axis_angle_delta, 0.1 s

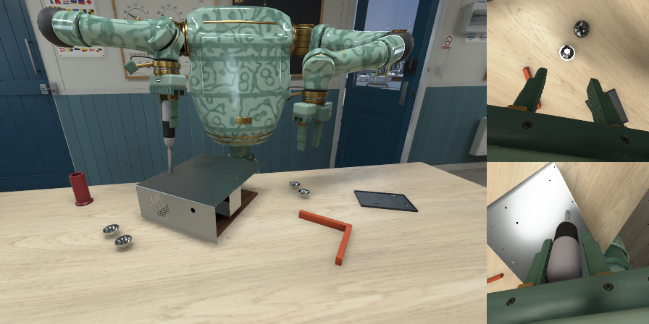R 339 -235 250, 6 -7 -100, -78 -62 0, 36. L 369 158 176, -4 -2 -100, -47 88 0, 54. Base. Camera 981 -118 364, -93 12 -35, 14 99 -1

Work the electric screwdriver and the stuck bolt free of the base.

right position: -0.1 0.0 0.2; rotation: 0.00 0.01 1.00 4.5
left position: 0.0 0.0 0.0
base: 0.0 0.0 0.0
